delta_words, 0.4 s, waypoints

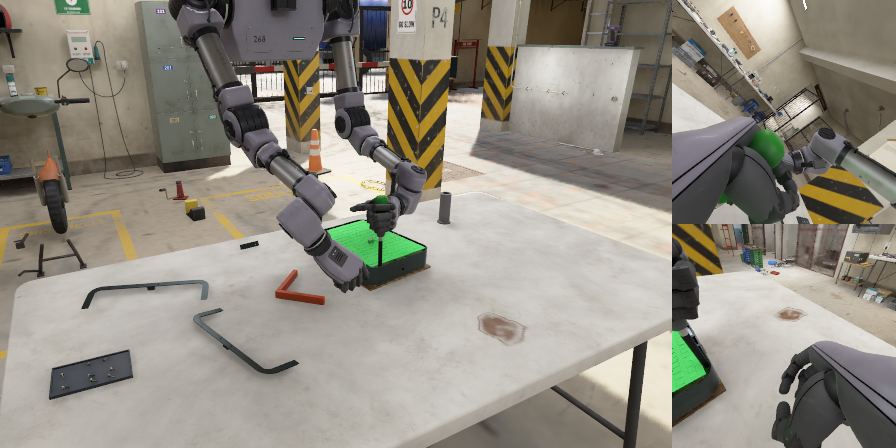R 24 550 1036, 4 86 51, 90 19 -39, 1, tips 15 35 109, 22 58 110, 5 44 74, -11 40 66, -27 38 60. L 55 414 1144, -93 -4 -38, -38 3 93, 0, tips 13 -25 123, 19 -30 116, 5 -43 77, -11 -39 75, -27 -36 72. Base. Camera 641, 0 37 93, 100 1 0

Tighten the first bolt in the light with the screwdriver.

R right 0 close 1t500500500i500499500m500500500r500499500l500500499 L right 0 tipaway 0t505483496i499517485m500501496r500499492l499499487 B500500500
